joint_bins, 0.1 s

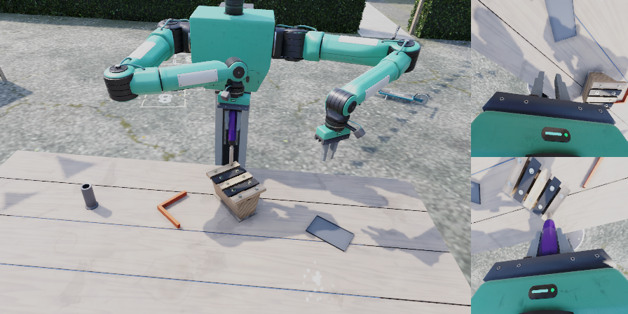R joints 84 13 -87 123 -100 97 114, 386 35 1050, 12 0 -99, -8 -100 -1, 29. L joints 103 71 -112 119 -91 79 -103, 481 372 1013, -1 0 -100, 50 -86 0, 22. Torso joints 706. Base. Camera 1412 95 1659, -81 -4 -59, -7 100 4

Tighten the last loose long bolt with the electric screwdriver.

128 128 128 128 128 128 127 1 128 128 128 128 128 128 128 53 128 128 128 128
